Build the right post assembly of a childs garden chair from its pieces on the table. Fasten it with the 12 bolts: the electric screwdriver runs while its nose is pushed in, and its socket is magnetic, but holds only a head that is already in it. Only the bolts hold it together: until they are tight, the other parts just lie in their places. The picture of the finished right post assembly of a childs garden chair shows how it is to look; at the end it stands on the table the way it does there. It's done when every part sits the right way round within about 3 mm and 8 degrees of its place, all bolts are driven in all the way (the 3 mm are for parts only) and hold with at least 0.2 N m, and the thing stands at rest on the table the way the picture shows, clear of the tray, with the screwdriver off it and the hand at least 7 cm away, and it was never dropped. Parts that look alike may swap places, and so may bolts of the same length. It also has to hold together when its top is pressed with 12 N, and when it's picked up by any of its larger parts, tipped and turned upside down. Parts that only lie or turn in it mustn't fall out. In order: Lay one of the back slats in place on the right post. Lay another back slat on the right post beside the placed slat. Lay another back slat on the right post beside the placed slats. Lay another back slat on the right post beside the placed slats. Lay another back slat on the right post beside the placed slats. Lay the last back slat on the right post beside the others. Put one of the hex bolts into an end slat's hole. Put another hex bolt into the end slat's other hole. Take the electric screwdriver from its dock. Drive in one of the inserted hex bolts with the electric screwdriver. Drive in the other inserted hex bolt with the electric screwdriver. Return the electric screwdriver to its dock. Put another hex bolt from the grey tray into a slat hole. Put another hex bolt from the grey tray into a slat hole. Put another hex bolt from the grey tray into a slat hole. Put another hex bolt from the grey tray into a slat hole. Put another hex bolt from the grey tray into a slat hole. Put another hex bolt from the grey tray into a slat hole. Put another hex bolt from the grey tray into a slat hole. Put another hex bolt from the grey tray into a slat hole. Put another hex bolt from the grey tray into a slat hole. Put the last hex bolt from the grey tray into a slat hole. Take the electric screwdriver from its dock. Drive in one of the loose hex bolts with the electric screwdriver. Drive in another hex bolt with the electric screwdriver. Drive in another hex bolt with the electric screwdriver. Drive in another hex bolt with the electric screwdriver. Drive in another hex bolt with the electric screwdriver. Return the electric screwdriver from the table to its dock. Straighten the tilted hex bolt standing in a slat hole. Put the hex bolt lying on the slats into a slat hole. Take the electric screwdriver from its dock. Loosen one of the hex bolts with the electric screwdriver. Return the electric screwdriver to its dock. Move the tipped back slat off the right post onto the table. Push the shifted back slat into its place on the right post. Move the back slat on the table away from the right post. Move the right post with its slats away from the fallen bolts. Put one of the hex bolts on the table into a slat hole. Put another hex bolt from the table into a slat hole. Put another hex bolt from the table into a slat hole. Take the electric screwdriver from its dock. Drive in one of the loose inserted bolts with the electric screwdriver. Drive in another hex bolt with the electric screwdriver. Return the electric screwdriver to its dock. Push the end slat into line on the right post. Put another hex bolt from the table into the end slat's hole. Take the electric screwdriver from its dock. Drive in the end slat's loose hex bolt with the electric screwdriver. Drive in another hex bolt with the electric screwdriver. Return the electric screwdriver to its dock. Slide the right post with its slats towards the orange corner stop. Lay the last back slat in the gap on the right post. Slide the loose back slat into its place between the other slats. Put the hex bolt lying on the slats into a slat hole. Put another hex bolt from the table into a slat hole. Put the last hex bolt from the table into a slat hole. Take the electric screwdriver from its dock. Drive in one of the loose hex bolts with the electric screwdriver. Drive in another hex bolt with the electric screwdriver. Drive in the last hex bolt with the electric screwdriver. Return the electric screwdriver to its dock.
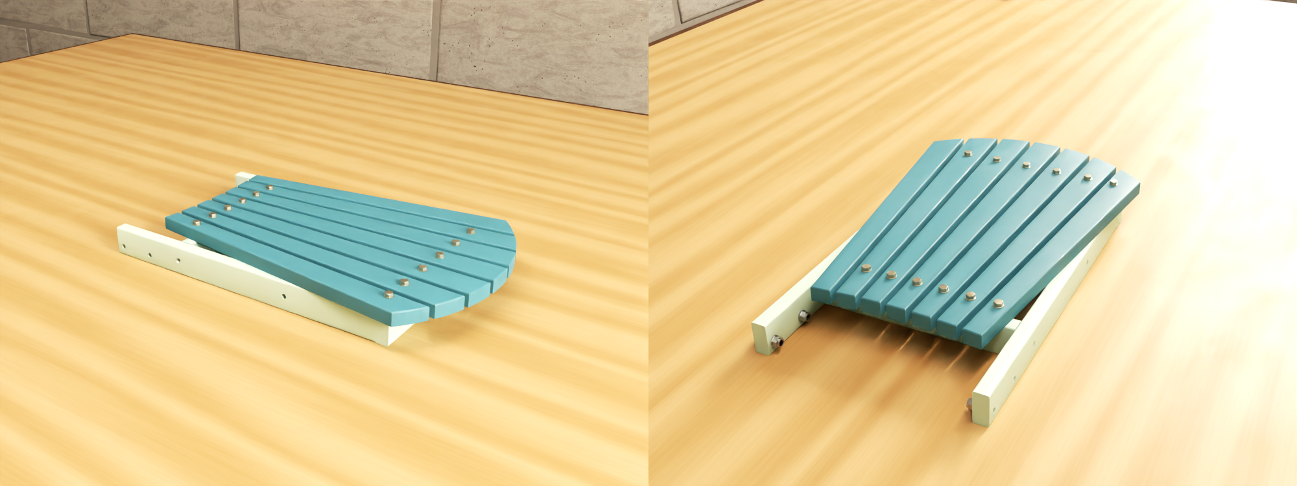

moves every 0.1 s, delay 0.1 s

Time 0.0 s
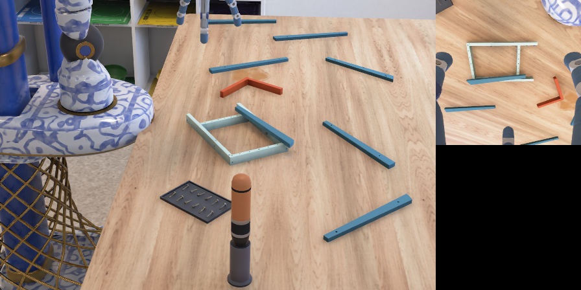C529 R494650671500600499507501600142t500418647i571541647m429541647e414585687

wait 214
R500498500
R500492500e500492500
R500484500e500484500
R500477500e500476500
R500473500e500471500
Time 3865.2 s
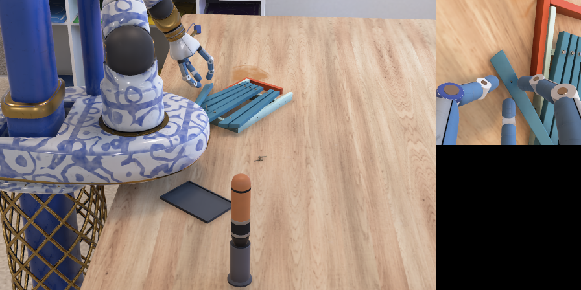C529 R488715740544589505545483412029t500477647i519511646m481512647e440598688

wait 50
R500498500t500498500i503501500m498501500
R500489500501502502500t500492500i508504500m493504500
R500480498501503505500t500498500i503501500m498501500e504486490
R500474490502505507500t500495499i505503500m495503500
R498474482502506508500t500498499i502501500m498501500e504476479
R498481472502507509500t500492500i507504500m493504500
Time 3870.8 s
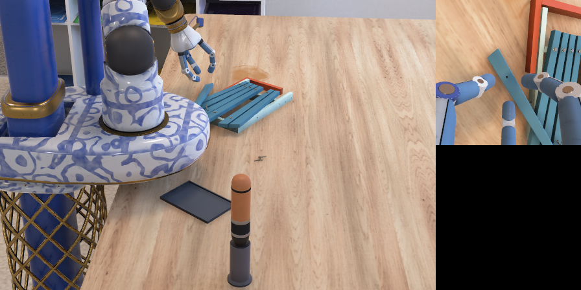C529 R488708738539592505542487410039t500472647i524514646m477514647e442592684

R496491464502507510500t500488500i511506500m489506500
R496496460501508510500t500484500i514508500m486508500
R496498459501508510500t500483500i515509500m484509500
R495498459500507509500t500483500i516509500m484509500
R496498459500507509500t500488500
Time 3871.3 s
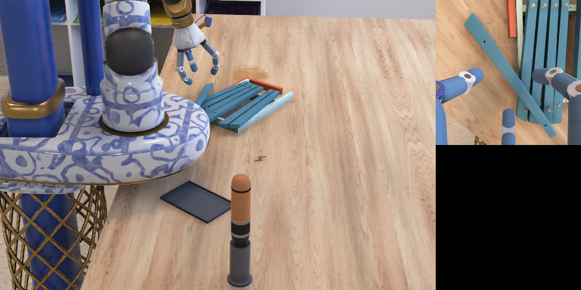C529 R486703718522597504530496405080t500451647i541524647m459524647e451578669

R496498459500508510500i507504500
R496498460500508510500
R497499462500507509500
R497499465500506509500
R497501470499506508500
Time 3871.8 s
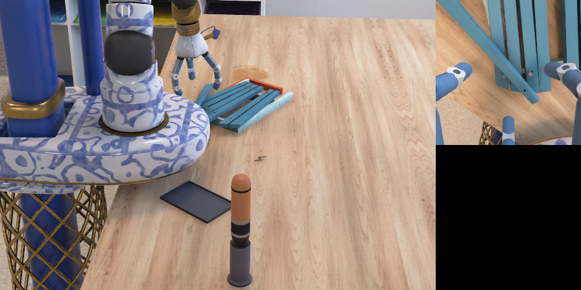C529 R485702697507600502518501402099t500442646i550529647m451529647e459571657

R497503474499505506500
R498507482
R499509489
R499507496
hold
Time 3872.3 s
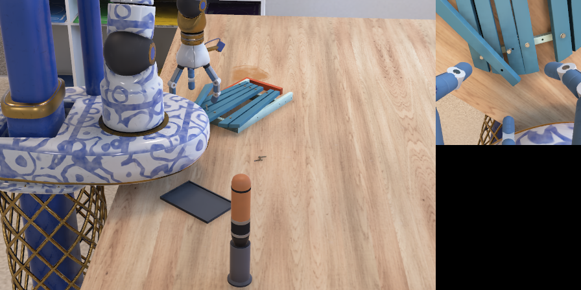C529 R484705688500600501513501401099t500442646i550529647m450529647e463571655

hold
hold
hold
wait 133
R501498505499499500500t500506500i496498500m504497500
R503496513498498499500
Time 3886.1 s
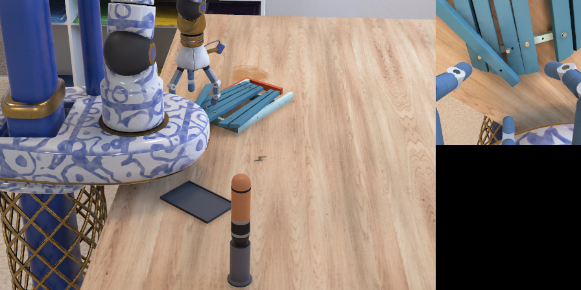C529 R484705688500600500513500401098t500443646i550528647m451528647e463571656

R504494523497496497500t500511500i491495500m508495500
R504493530496495496500t500501500i497498500m503499500
R504495533495495496500t500508500i488493499m512493499
R503498534495495497500t500517497i477487495m523487495
R503501535495494497500t500519496i477487494m523486494
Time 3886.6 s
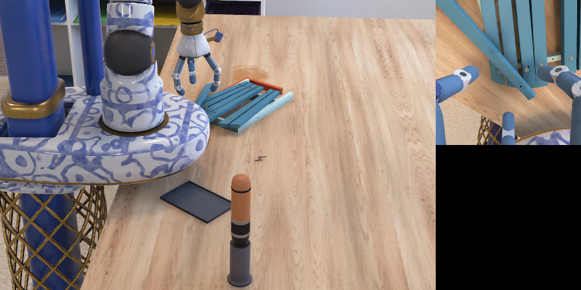C529 R485703703506600493521492403065t500457646i534520646m466520646e458575665

R503503535496494496500t500525493i472484489m528484489
R503504534496494496500t500522493i477487490m523487490
R503504534495494496500t500516496i485491495m515492495
R503504535495495497500t500486507i519511510m481511510
R503504535495495497500i522513511
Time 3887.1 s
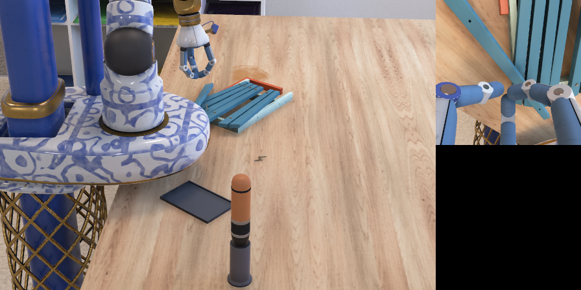C529 R486704721514598485530481407010t500482641i510505639m490505639e455586678

R503503534495494497500i520512508
R503503534496494497500t500496500i508505502
R503506532496495497500t500499500
R503512526496496498500t500500499
R504516518498497498500t500499500
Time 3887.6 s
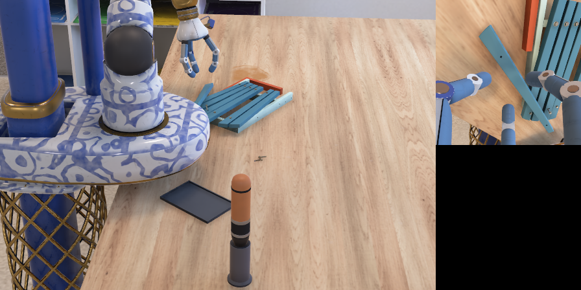C529 R487707736520595478537472411050t500467647i529517647m471516647e453597688

R505517507t500499500
R504515500
R503512497
R502508498
hold
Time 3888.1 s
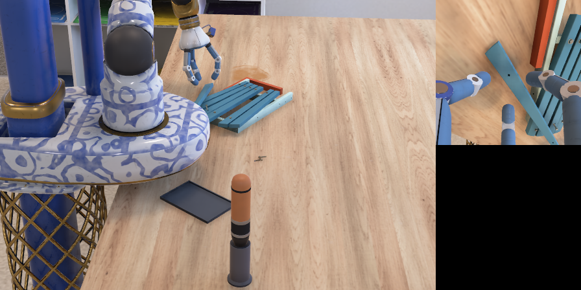C529 R489714739522595478538471412051t500466646i529517647m471517647e454605693

R500501499
hold
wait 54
Rt500503500i498499500m502499500
R500501497499500500500t500504499i495497498m506497498
R500502495t500510497i487492495m514492495
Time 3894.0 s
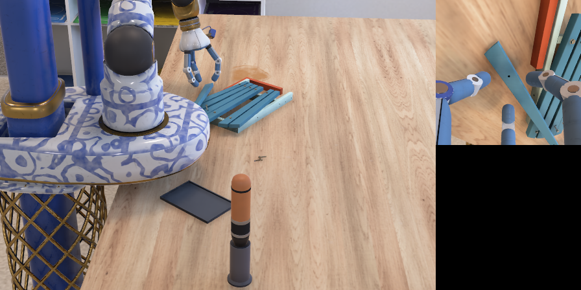C529 R489715739522595478538471412049t500468646i528516647m472516647e454605693

R500503495499500500500t500515495i481489492m519489492
R499503496t500498502i503502502m496502502
R499504496t500492503
R500504496t500491503
R501505496
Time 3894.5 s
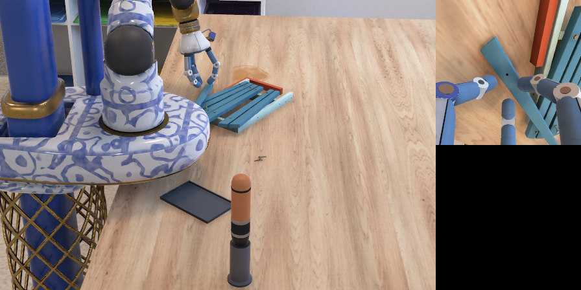C529 R489717737522595477538470413036t500472646i522513645m478512645e454605693

R502505497
R502505498
R501504499
R501504499
R501503499
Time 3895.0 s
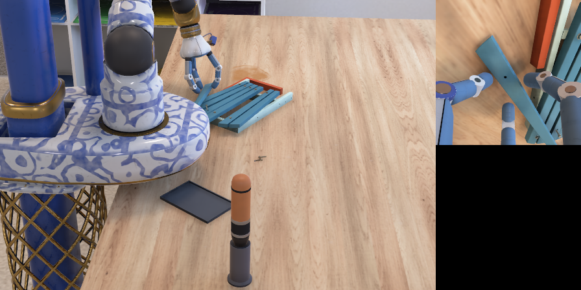C529 R490719735522595477538470413045t500469647i526515647m474515647e454606694

R501503499
hold
R500501500
R500501500
R501502500
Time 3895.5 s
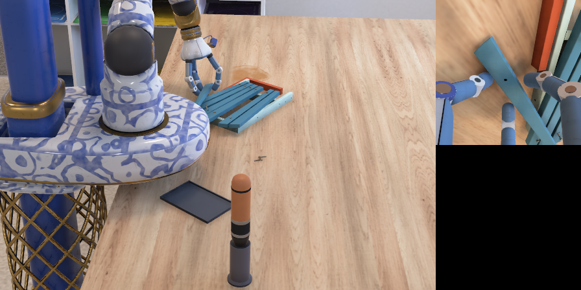C529 R490721735522595477538470413045t500469647i526515647m474515647e454607694

hold
R500501499
hold
R500500500t500499500
hold
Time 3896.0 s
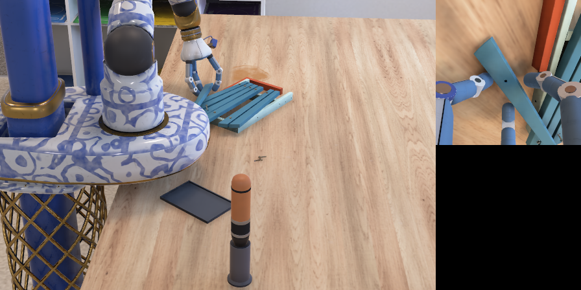C529 R490721735522595477538470413045t500470646i526515647m474515647e454607694

hold
hold
Rt500498501
hold
hold
hold
R500500499
R500500499499500500500
hold
R500500500
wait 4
Rt500498500
Rt500504500i497498500m504498500
Rt500510500i492495500m509495500
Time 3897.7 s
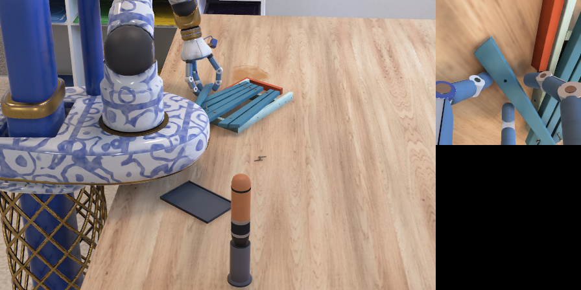C529 R490721735522595476538469413045t500469647i526515647m474515647e454607695

Rt500512500i489494500m511494500
Rt500502499i498499499m503498499
Rt500503498i495497497m505497497
hold
Rt500504499i494496498m505498498
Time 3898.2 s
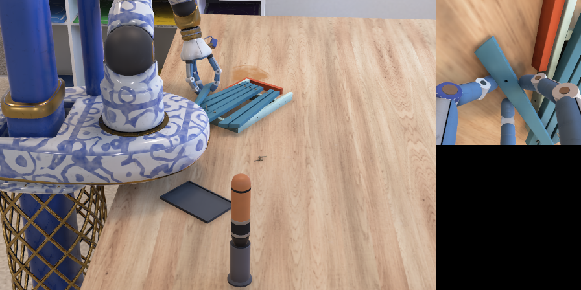C529 R490721735522595476538469413028t500478646i520512646m482509646e454607695

hold
Rm504500499
hold
Ri494497498
hold
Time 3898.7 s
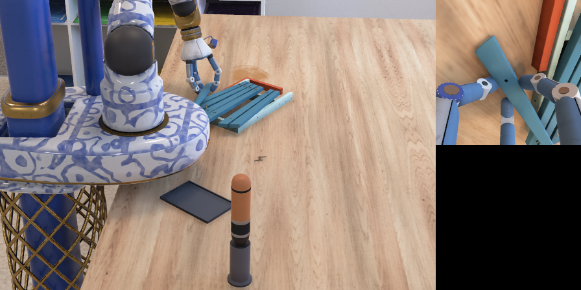C529 R490721735522595476538469413027t500479646i520512647m482509645e454607695

hold
hold
Rm504501500
hold
Rm504501499
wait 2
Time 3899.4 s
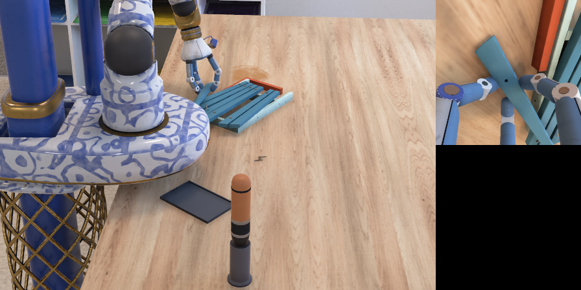C529 R490721735522595476538469413027t500479646i521512647m483509646e454607695

hold
hold
hold
hold
Rm504502499
hold
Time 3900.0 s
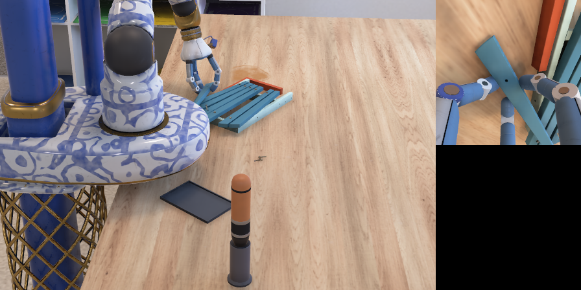C529 R490721735522595476538469413027t500479646i521512647m483509646e454607695

hold
hold
hold
Ri493496498
hold
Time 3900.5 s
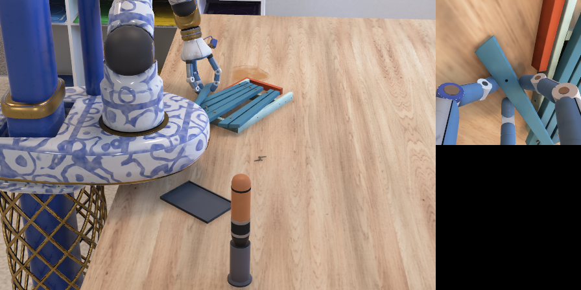C529 R490721735522595476538469413027t500479646i521512647m483509646e454607695

hold
Rt500501500
hold
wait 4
Ri493497497
hold
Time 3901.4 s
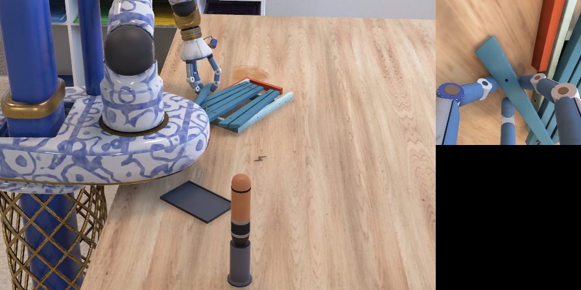C529 R490721735522595476538469413027t500479646i521512647m483509646e454607695

hold
Rm503501499
hold
hold
hold
hold
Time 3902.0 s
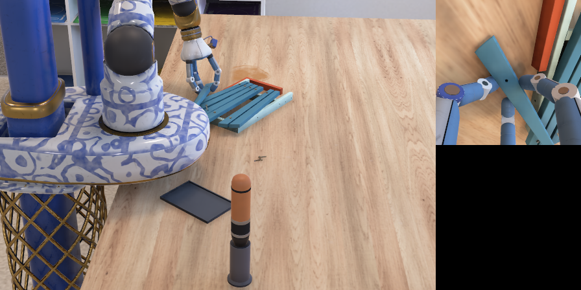C529 R490721735522595476538469413027t500479646i520512647m482509646e454607695

hold
hold
hold
hold
hold
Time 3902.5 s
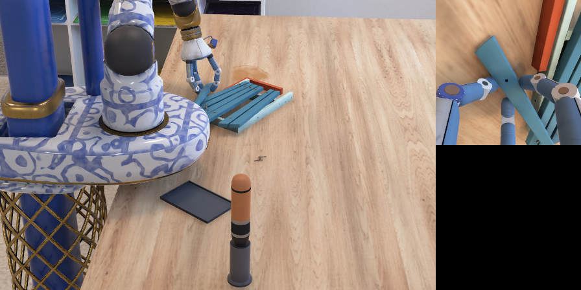C529 R490721735522595476538469413027t500479646i520512647m482509646e454607695

hold
hold
hold
hold
hold
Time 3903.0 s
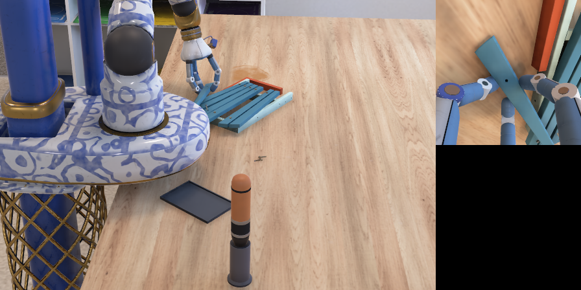C529 R490721735522595476538469413027t500479646i520512647m482509646e454607695

hold
hold
hold
hold
hold
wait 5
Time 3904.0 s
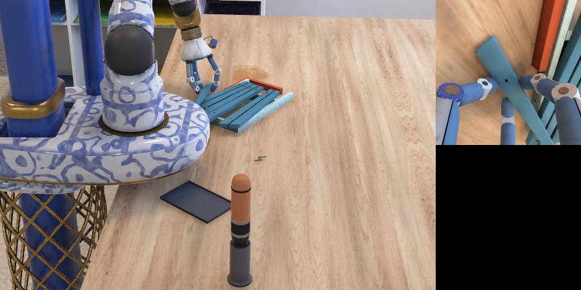C529 R490721735522595476538469413027t500479646i520512647m482509646e454607695

hold
hold
hold
hold
Ri493496497
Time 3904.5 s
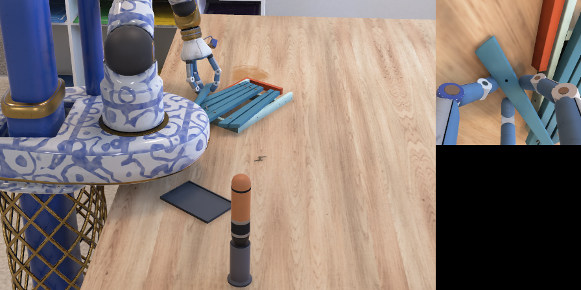C529 R490721735522595476538469413027t500479646i520512647m482509646e454607695

Rt500502499i492496497m504501499
R500498499
R500496499
R500495500501500500500
R500494500
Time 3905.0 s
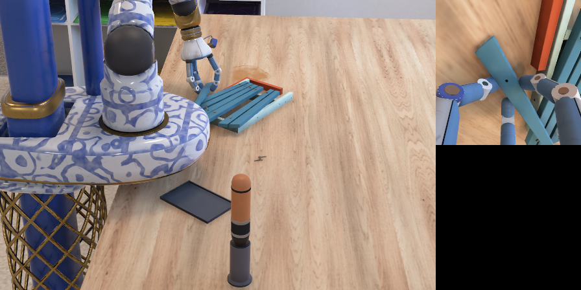C529 R490720735522595476538469413027t500480646i520512647m482509646e454606694

R500494500501500500500
R501494500502500500500
R504495500503502501500
R506495499503504502500
R508496499503505503500
